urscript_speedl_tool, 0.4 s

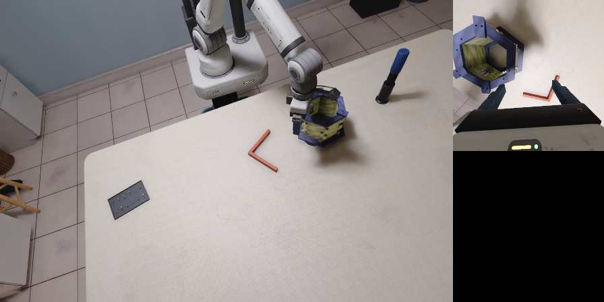R 114 757 556, 0 100 -1, -36 0 -93, 99. Base. Camera 937, -15 85 51, 98 17 0

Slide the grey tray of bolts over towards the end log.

speedl(in_tool([-0.189, 0.133, 0.009, 0.00, 0.00, -0.29]), a=5)
rq_move(0)
set_base([0.000, 0.000, 0.000])
